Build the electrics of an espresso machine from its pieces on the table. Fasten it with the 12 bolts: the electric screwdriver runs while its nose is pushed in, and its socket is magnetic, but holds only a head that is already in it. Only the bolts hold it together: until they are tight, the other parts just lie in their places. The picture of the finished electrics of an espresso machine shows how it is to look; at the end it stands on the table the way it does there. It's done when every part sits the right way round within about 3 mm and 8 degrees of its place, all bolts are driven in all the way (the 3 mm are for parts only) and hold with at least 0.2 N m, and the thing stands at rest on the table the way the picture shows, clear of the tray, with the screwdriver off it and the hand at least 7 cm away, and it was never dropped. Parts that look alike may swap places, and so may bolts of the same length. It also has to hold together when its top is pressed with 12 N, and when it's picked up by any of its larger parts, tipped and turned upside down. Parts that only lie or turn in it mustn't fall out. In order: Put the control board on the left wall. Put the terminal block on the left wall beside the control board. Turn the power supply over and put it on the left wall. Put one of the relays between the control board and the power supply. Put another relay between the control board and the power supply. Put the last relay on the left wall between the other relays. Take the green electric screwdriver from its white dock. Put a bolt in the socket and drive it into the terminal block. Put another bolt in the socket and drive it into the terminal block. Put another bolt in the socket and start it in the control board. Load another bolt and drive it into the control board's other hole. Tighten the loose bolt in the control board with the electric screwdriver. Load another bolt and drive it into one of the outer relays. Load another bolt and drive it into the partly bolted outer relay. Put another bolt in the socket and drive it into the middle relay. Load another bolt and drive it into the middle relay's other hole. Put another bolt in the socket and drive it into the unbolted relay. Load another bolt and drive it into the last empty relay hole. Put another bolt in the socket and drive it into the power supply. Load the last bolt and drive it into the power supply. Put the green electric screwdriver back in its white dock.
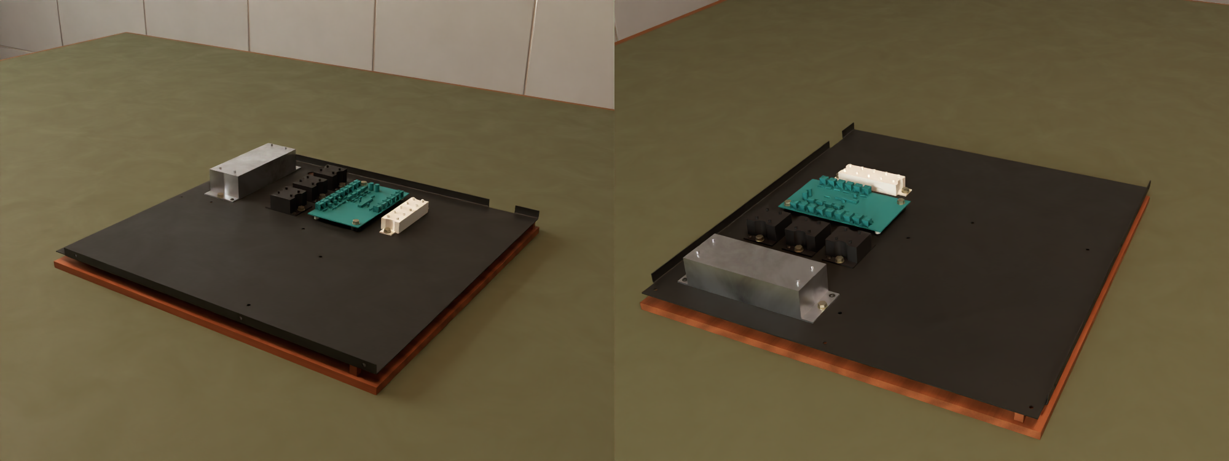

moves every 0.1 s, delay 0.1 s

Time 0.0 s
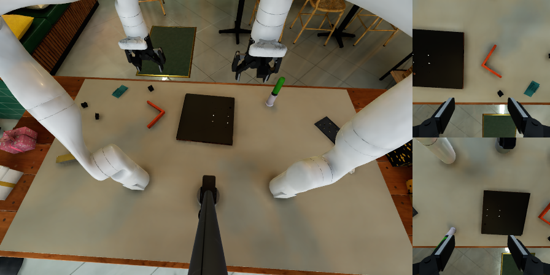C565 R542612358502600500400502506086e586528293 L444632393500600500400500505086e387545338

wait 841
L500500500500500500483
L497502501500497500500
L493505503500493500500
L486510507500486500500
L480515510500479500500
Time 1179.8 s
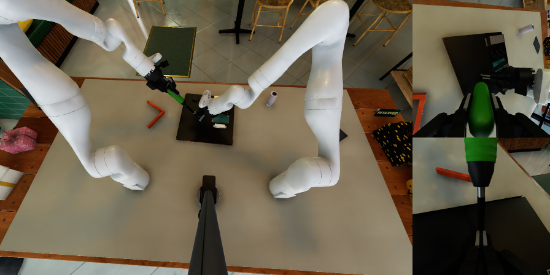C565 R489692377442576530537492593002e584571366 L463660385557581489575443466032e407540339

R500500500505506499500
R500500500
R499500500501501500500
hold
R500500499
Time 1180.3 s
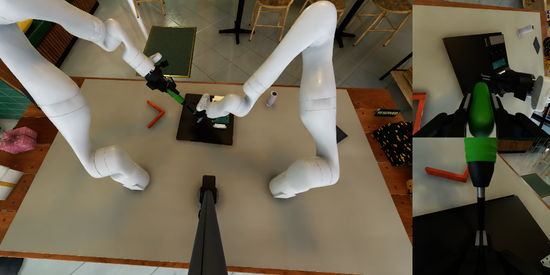C565 R488691377446574540545485588002e578572366 L463660385557581489575443466032e407540338

hold
hold
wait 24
R500500500500500500514
R500500500500500500503
hold
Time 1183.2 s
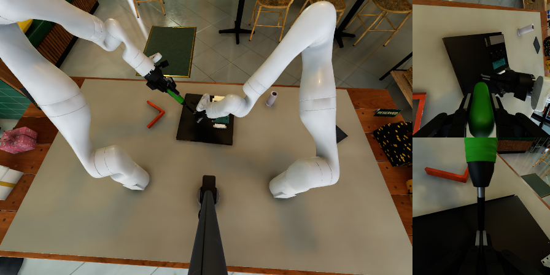C565 R488692377446574540545485588002e578572366 L463660384557581489575443466032e407540339

R501498499
R503496497499499500500 L499497500
R506493496498498500500 L497494500
R507492497497497499500 L495492501
R506490499496495500500 L494492502
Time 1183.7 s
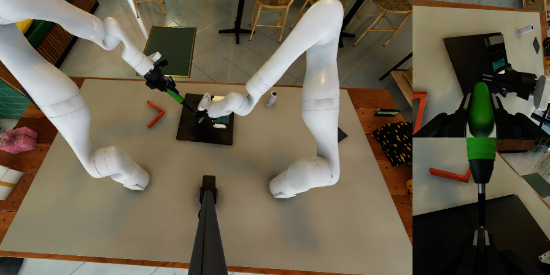C565 R490689375446575537543487589008e580569365 L462659385557581489575443466032e407539338

R506490500495493500500 L496493501
R506491500495492500500
R505492499494492500500 L500499500
R506492500494492500500
R505492499495492501500
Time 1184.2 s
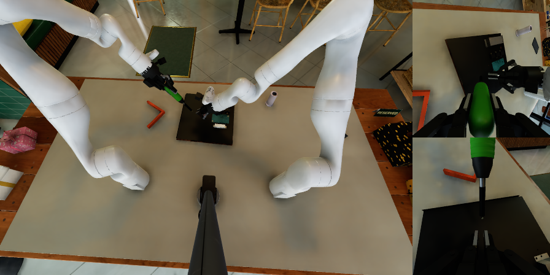C565 R493685375442578523531495595008e588561358 L461657385557581489575443466032e407539336

R506493499495493501500
R505495499496495500500
R503497500498497500500
R501499499499498500500
R501500499499499500500
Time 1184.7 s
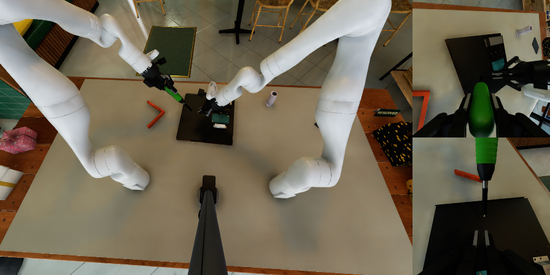C565 R496682374440579512522501598008e591556353 L461657385557581489575443466032e407539336

R500500500
hold
hold
hold
hold
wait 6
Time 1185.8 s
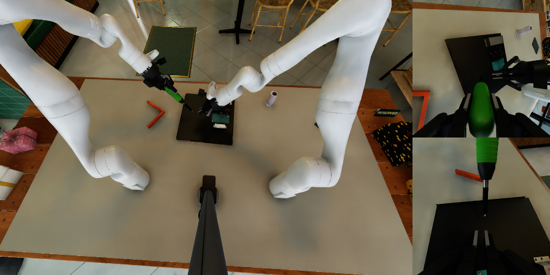C565 R496682374440579511521502598008e591556353 L461657385557581489575443466032e407539336

hold
hold
hold
hold
hold
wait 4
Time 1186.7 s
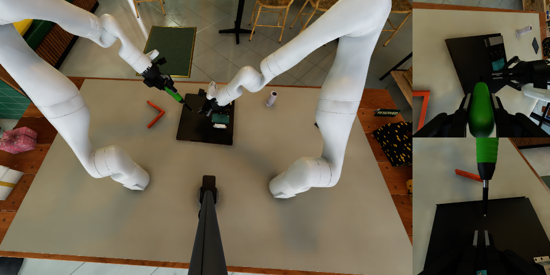C565 R496682374440579511521502598008e591556353 L461657385557581489575443466032e407539336

hold
hold
hold
hold
hold
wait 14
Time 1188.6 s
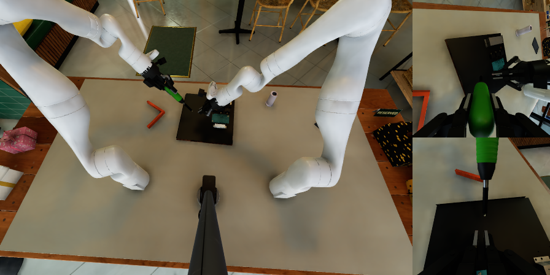C565 R496682374440579511521502598008e591556353 L461657385557581489575443466032e407539336

hold
hold
hold
hold
hold
hold
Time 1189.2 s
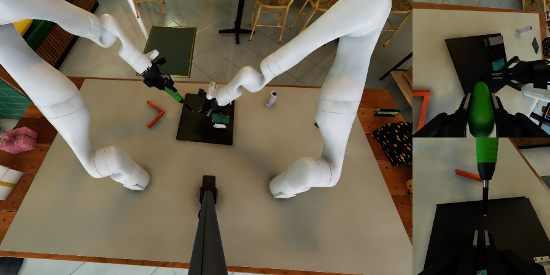C565 R496682374440579511521502598008e591556353 L461657385557581489575443466032e407539336

hold
hold
hold
hold
hold
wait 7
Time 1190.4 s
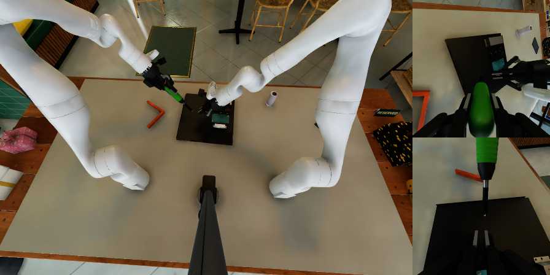C565 R496682374440579511521502598008e591556353 L461657385557581489575443466032e407539336

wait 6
R500500500500500500503
R505500501499502500500 L504499500500500501500
R512501501497504500500 L510498500501500503500
R525502502493508499500 L519497501502500506500
R536502501490513498500 L526497501502499508500
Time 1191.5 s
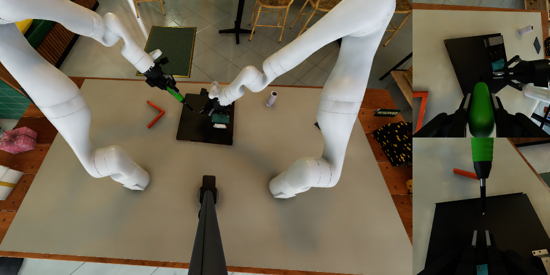C565 R499682375440579511525505597011e593556353 L464656385554583490577446465032e409538336

R545502502488516498500 L532497500502500510500
R549503500487518498500e511485480 L533497500503500511500
R551504501487519497500 L533497501503500510500
R549504500487519497500 L532496502503500510500
R551504500487519497500 L531496503503500510500
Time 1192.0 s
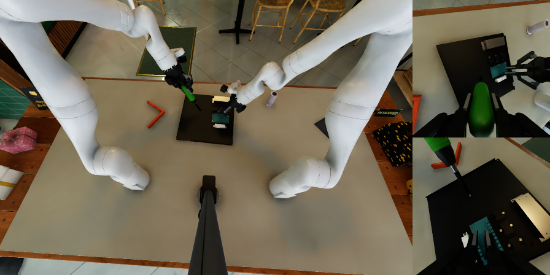C565 R524683375447584511555524580011e600549343 L481655385538592494585462464032e423536333

R552503500487520497500 L531497502503500510500
R552503499488520497500 L532498502503500510500
R552503497488520497500 L534497500503500511500
R551503496488520496500 L536497499503500512500
R550502495489520496500 L537497500504500512500
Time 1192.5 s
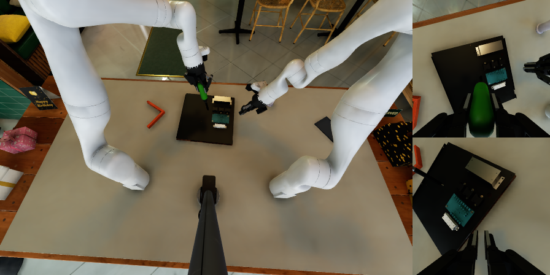C565 R552685373454589509581537546011e602543334 L498654386519598498591482463032e439538334

R550503494489521496500 L534500500503501511500
R551504494490521496500 L528502501502501509500
R551504495490521496500 L517503501501500505500
R552504494490521496500 L508503501501500502500
R552504494491521496500 L502502501
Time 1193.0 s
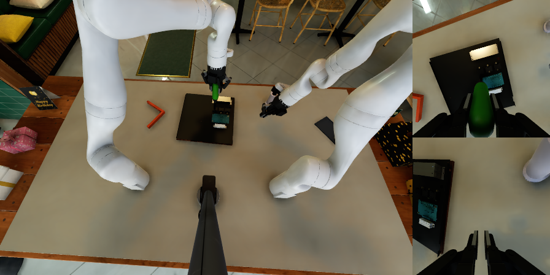C565 R580686370463593508593536504011e603541330 L513654386503600503592498462032e457544336

R550505492491521496500
R550505491491522495500
R550504492492522495500
R550503492493522495500
R549503492493522496500 L500499500
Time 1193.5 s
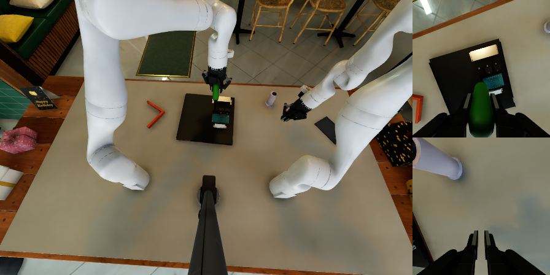C565 R607688365473596507588527460011e605542330 L513655386503600503592498462032e458544336

R550504491494522496500
R550504489494522495500
R550504488494522495500
R549503489495522495500e506508511
R549501489495522495500
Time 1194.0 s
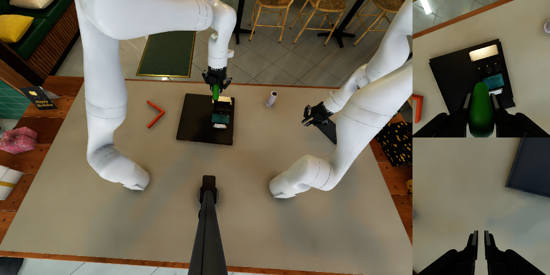C565 R634690360483598505564515425011e610545334 L513654386503600503592498462032e458544336

R549499489496522495500
R550499487497523495500
R549502485497523495500
R548503486497522495500 L500499500
R547505486497521495500
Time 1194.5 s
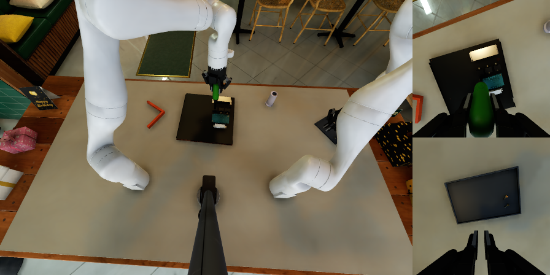C565 R661690352494600503528505404011e616549338 L513654386503600503592498462032e458544336

R540507487498518496500
R532509488499515497500
R520508493500509497500
R510507497500504498500
hold
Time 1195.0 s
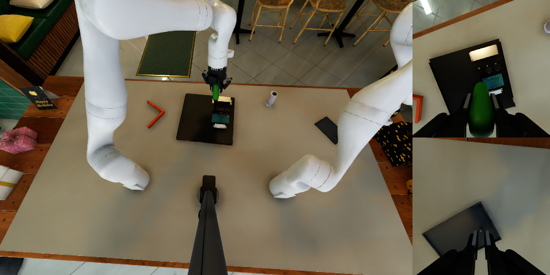C565 R678694347500600502501502400011e625556343 L513654386503600503592498462032e458544336

R501501500
hold
hold
hold
hold
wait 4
